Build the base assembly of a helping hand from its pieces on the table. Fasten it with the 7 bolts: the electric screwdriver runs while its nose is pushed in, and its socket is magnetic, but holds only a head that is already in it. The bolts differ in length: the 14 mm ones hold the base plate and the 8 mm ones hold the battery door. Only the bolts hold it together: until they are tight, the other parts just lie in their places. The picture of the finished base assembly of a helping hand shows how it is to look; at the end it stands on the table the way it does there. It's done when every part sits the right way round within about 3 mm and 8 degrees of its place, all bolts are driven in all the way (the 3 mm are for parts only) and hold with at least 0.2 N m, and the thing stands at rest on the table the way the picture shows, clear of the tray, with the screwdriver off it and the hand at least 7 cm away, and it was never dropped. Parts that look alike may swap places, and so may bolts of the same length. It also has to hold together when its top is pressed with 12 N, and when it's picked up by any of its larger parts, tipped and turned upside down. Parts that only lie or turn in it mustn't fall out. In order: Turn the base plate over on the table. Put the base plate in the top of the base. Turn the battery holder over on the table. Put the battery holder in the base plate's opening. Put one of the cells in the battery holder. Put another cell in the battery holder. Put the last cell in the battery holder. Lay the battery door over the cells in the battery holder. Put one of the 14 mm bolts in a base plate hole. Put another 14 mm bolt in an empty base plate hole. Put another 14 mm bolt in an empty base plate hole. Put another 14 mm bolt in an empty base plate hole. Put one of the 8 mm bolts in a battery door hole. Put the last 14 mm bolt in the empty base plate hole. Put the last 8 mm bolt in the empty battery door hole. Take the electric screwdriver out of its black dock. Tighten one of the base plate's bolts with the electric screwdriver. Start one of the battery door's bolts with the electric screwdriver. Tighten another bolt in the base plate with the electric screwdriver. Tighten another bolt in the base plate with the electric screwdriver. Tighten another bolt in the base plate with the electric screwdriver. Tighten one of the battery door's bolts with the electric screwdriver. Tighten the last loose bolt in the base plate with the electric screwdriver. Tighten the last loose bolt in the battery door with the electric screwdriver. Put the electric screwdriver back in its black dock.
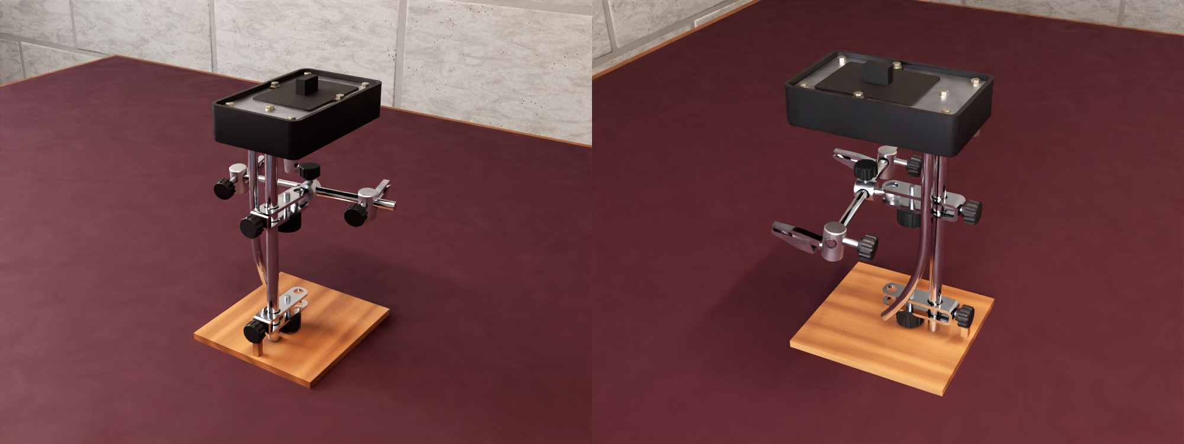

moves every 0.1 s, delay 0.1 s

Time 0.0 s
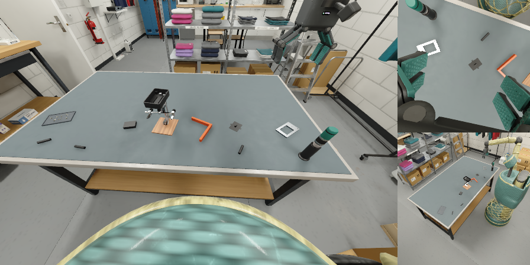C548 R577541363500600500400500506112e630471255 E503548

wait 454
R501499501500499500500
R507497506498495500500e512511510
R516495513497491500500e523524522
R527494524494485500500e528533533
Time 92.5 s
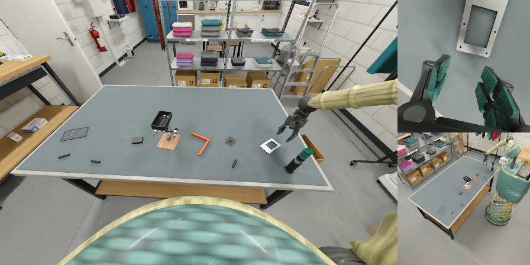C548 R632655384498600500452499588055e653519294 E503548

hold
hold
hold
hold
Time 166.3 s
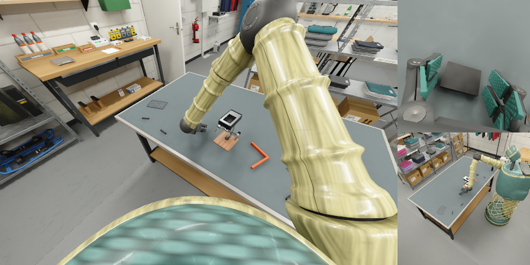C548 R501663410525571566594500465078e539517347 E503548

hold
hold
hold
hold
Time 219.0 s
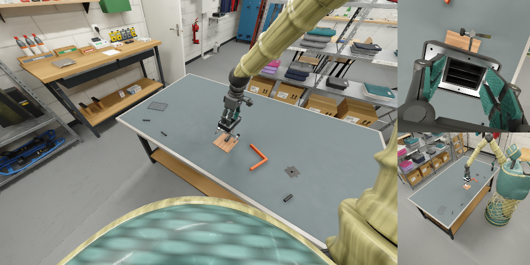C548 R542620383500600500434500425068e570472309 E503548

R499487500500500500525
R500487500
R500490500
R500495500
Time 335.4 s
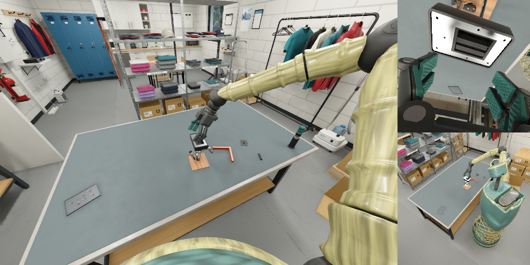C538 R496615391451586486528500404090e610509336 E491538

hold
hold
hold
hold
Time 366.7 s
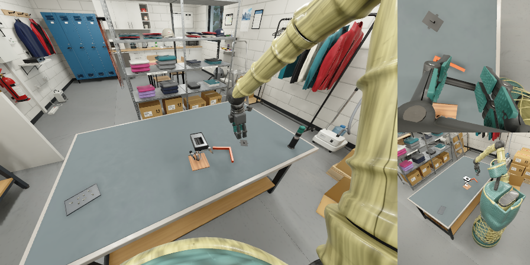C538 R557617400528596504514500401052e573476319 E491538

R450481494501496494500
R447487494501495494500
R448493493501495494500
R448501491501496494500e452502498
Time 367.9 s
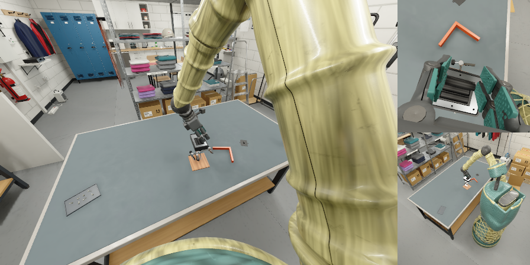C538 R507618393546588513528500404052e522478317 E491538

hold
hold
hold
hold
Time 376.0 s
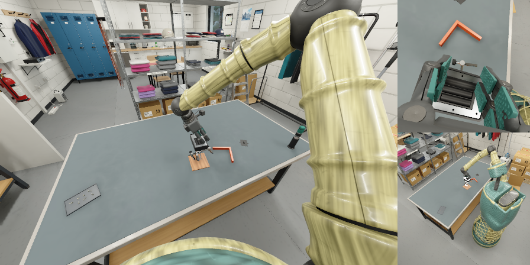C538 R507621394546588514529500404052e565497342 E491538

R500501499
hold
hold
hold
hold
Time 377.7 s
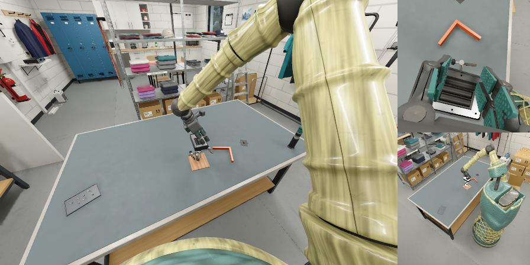C538 R507622394546588513529499404052e552489336 E491538

hold
hold
hold
hold
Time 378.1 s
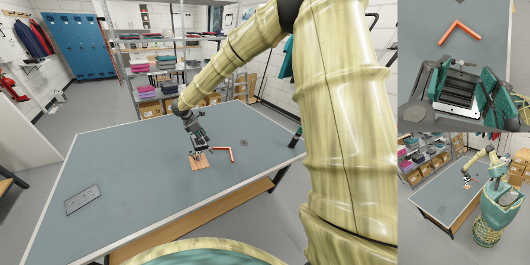C538 R507622394546588514529499404052e552489336 E491538

hold
R498500501
hold
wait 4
Re491495494
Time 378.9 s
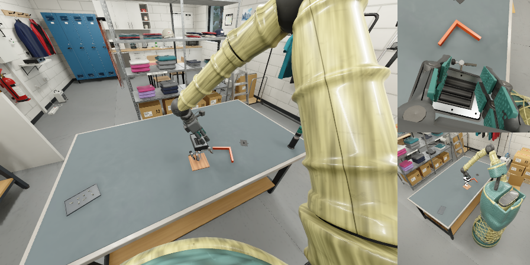C538 R507622394546588514529499404052e552489336 E491538

hold
hold
hold
R499500501501500501514
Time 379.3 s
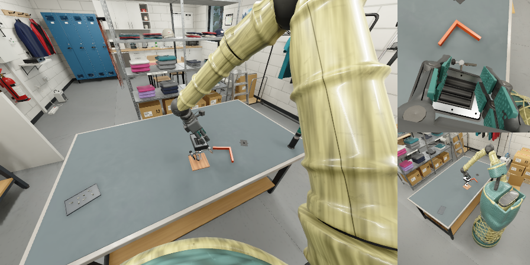C538 R507621394547587514529499404052e549488334 E491538

R499500501501500501511
R498500501
hold
hold
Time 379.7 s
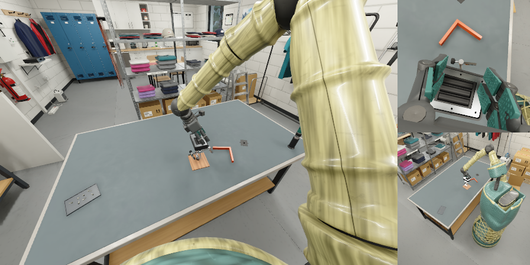C538 R506621394546588514529500404063e550488334 E491538

hold
hold
R500499500
R500497500500500500505
R500493500
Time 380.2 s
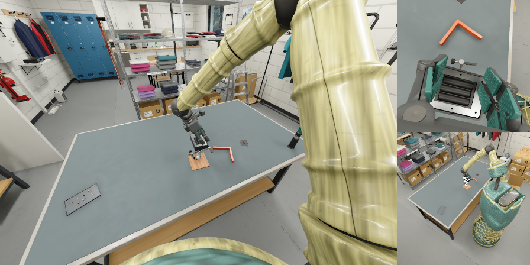C538 R506621394546588514529500404063e550487334 E491538

R500489500500500500527
R500487499
R500487499
R500491500
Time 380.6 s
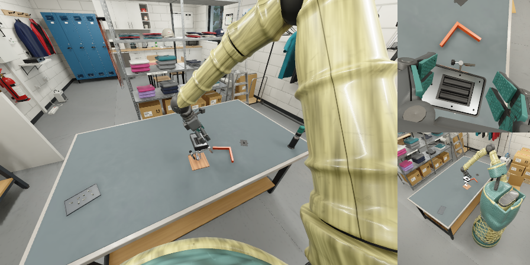C538 R507617394546588514529500404090e551485332 E491538

hold
hold
hold
Re452481474
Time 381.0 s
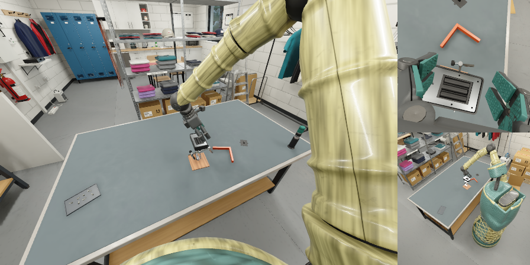C538 R507615394546588514529500404090e552484331 E491538

hold
hold
hold
hold
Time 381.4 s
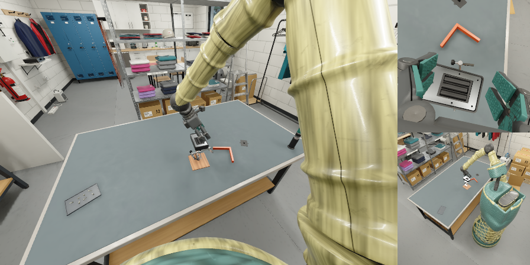C538 R507615394546587514529500404090e541480325 E491538

hold
hold
R498499499
hold
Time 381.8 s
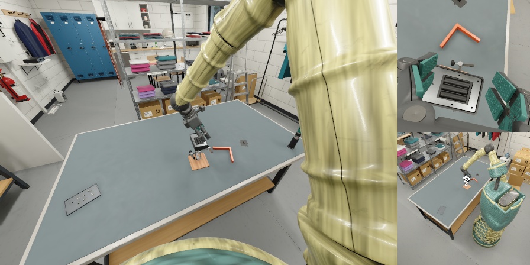C538 R507615394546588514529500404090e540480325 E491538

hold
hold
hold
hold
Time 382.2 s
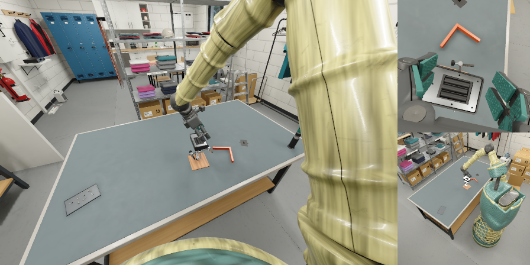C538 R506615394546588514529500404090e540480325 E491538

hold
hold
hold
hold
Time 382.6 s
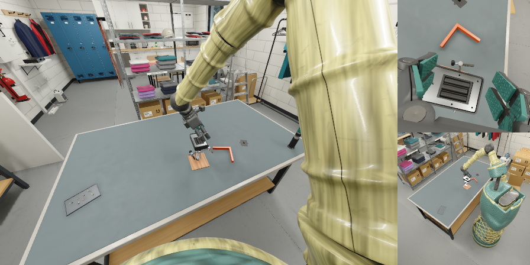C538 R506615394546588514529500404090e540480324 E491538

hold
R500500500
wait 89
R503496501500502500500
R507490503499504501503
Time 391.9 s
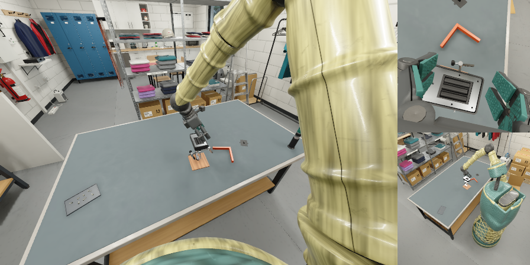C538 R507615394546588514529500404090e540480324 E491538

R517487509499510502503
R530489515499517504495
R537492520499522506500e534506510
R540492524500524506500
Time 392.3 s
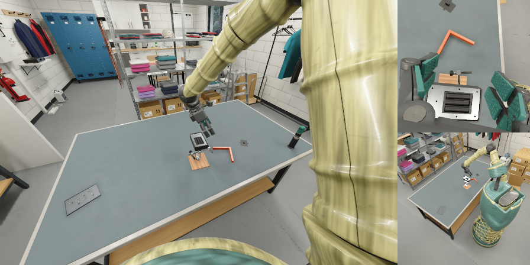C538 R516610399543590504510500400088e547479325 E491538

R540495524501525505500
R539500521501525505500e531511511
R538507520501524506500
R538513521502524506503
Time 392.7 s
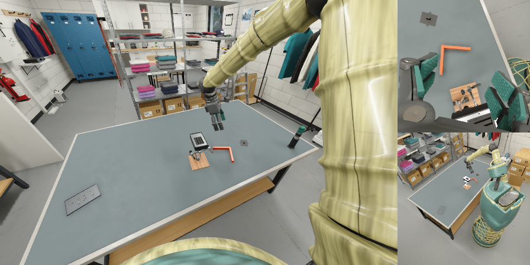C538 R536610410532594489467500405088e565485331 E491538

R535517522503525505500
R531521521503524504496
R532524520504524504500
R534528519505525504493
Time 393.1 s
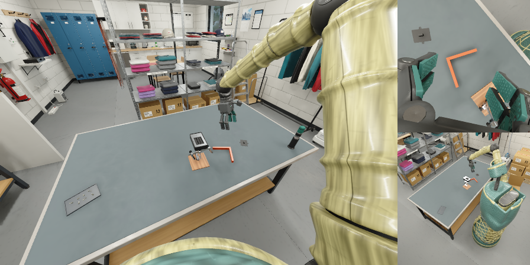C538 R549617418521596483438500421086e572491336 E491538

R534529519505524504500
R532531519505524504500e522522512
R531531519506524503500
R532530519506524502500
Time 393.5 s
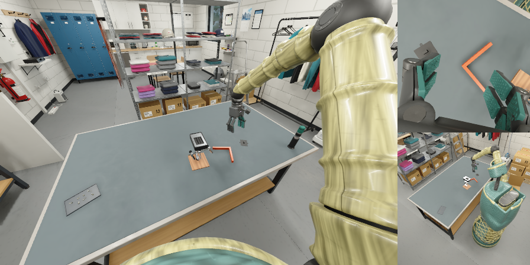C538 R564631427508598484413499450083e581500342 E491538

R531531518506525502503
R530532518507525502497
R530532518507524501500
R530531518507524500500
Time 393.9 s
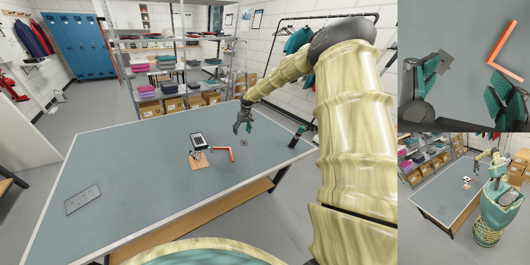C538 R578645435501600491401499486084e587510347 E491538

R527532516506522499507
R522533513505517499500
R514530509504511499500e504520510
R507524504
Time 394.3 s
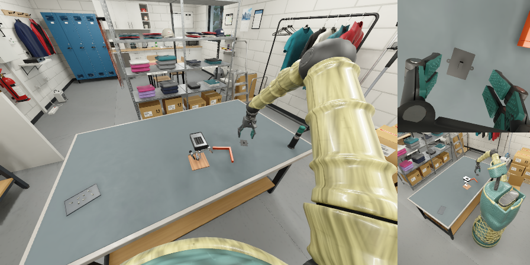C538 R589659442500600498401500516081e589520352 E491538

R502514501501501500500
hold
R498499500
hold
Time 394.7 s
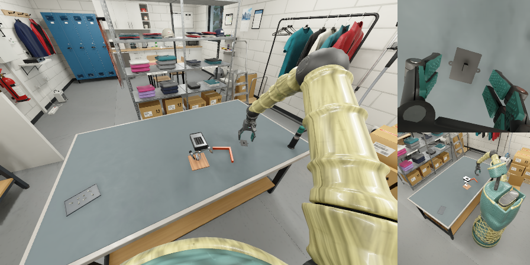C538 R590665443499600499402500519081e590525355 E491538

hold
hold
hold
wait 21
R500501499501500500460
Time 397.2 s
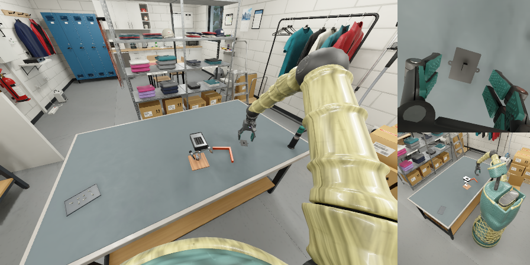C538 R590665443500600499402500519081e590525355 E491538

R499507499501500499460
R499512499501500499460
R499514500500499500480
R499514500500499500500
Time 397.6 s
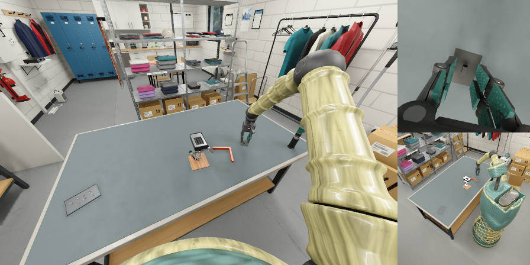C538 R590669442500600501402500518025e589526356 E491538

R500512500
R499508499
R499504499
hold
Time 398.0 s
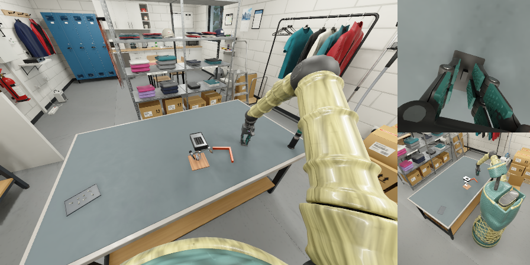C538 R590673442500600500402500518024e589530357 E491538

hold
hold
Re492498501
hold
hold
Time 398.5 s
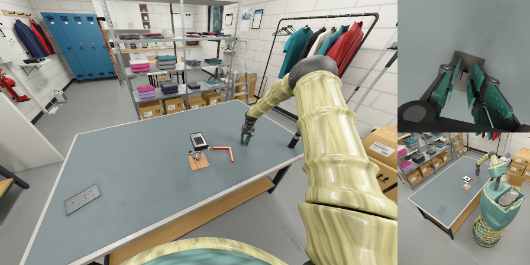C538 R590673443500600501402500518024e587530358 E491538

hold
hold
hold
hold
hold
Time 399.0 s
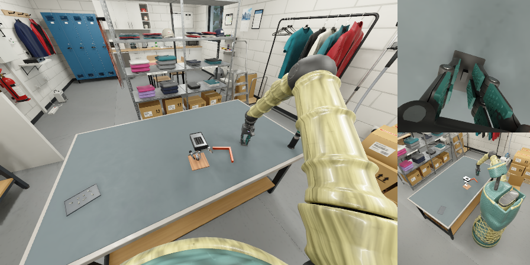C538 R590673442500600501402500518024e587530358 E491538

hold
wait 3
R500499500500500500476
hold
hold
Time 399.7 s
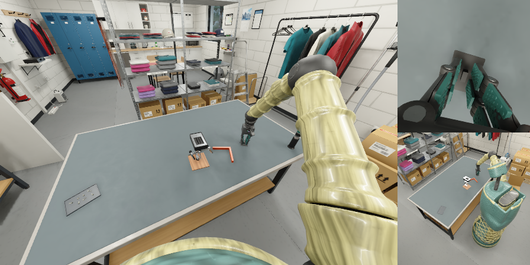C538 R590673443500600501402500518007e587530358 E491538

R499500499
hold
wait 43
R500497500
R499489499
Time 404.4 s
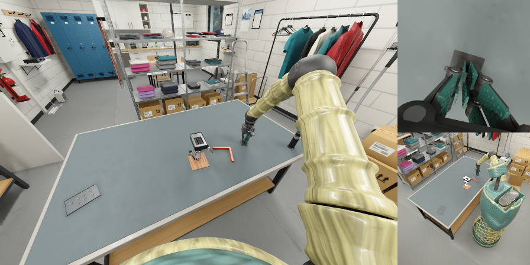C538 R590673442500600501402500518007e587530358 E491538

R496478497
R489469492499498500500
R482463488499497500500
R474462484500496500500
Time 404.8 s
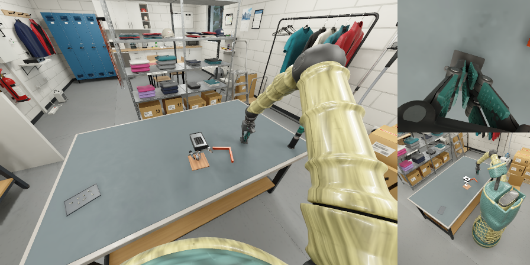C538 R587663440500600500401500516007e586523355 E491538

R468463482500494500500
R466465482499494500500
R465467482499494500500
R465466481499494500500
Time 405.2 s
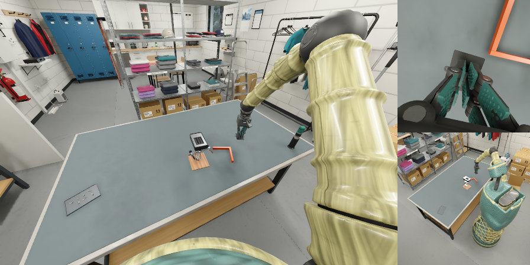C538 R573647433500600501400500508007e580507347 E491538

R464463481499495500500e486470479
R464462481499495500500
R464464481499494500500
R464465481499494500500
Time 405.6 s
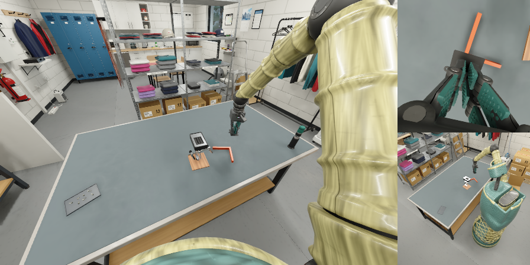C538 R558632424500600500400500499007e573494338 E491538

R462466481500494500500
R462467480500494500500
R462471478499494501500
R460475478499494501500
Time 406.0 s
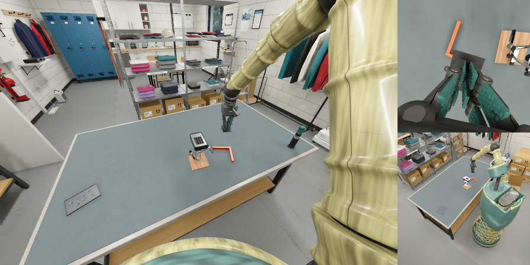C538 R542617416501600501400501490007e566482328 E491538

R458479477500493500500e485484482
R456485474500493500500
R454492472499494500500
R453501474499494500500
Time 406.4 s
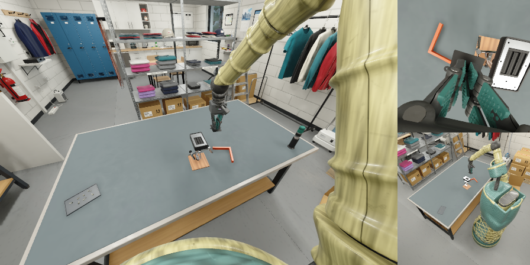C538 R523610405501600501402501480007e558475320 E491538

R454509476499494501500
R457513477500495501500
R466515480500496501500
R480517488
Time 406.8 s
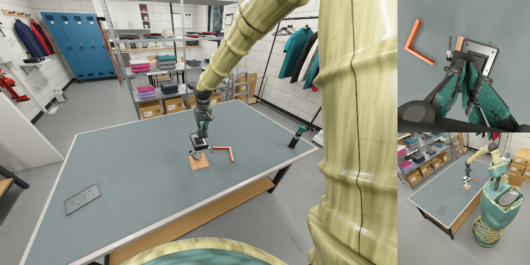C538 R504614394501600500404501472007e546473317 E491538

R493517496
R499511499500499500500
R501503500500499500500
hold
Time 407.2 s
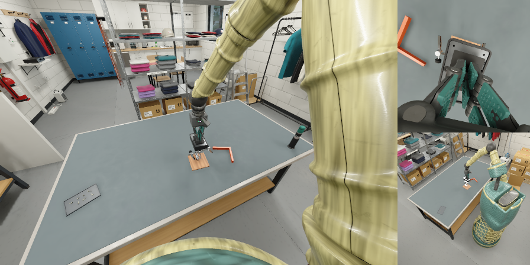C538 R500620392500600500404500471007e542475319 E491538

hold
hold
hold
hold
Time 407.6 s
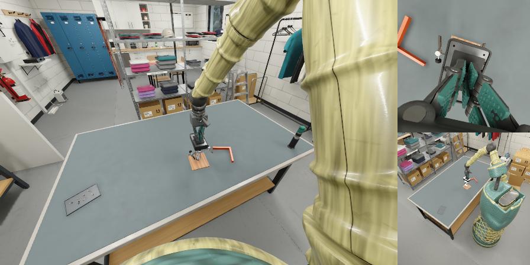C538 R501619392500600500404500471007e542475319 E491538

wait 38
R500501500
R500504501
R500505502
R500505503
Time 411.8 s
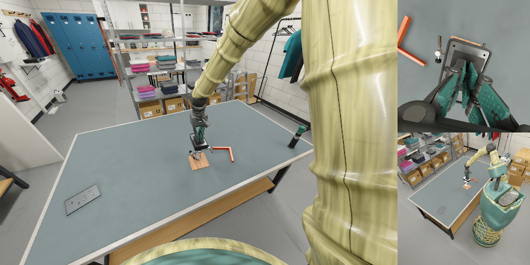C538 R501620393500600500404500471007e542476320 E491538

R500504502
hold
R499501499
hold
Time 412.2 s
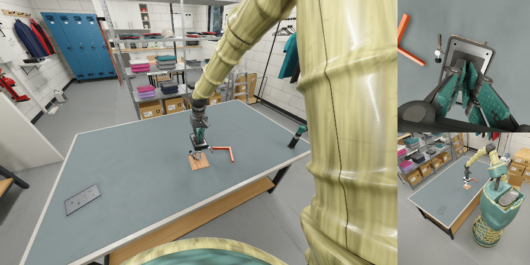C538 R501622393500600500404500471007e542477321 E491538

R500501499
R501501500
hold
R500501500
